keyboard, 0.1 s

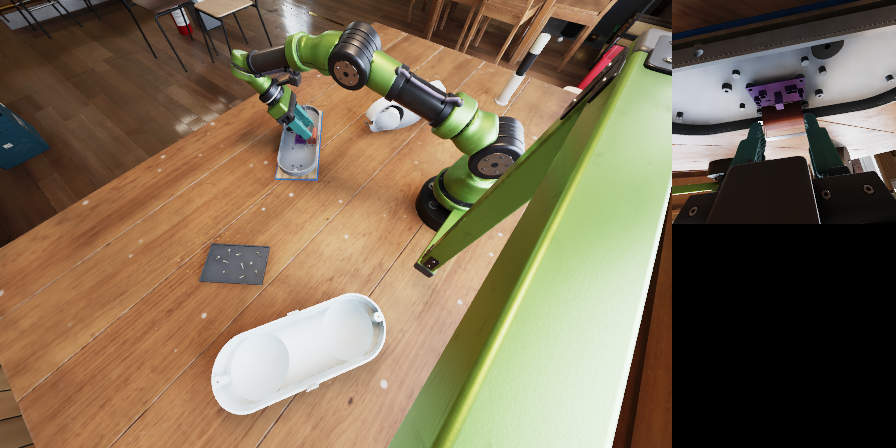R -90 472 590, 60 80 -1, 2 0 100, 47. Camera 527, 0 88 47, 100 0 0

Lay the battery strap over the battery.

> f2 s1 x3
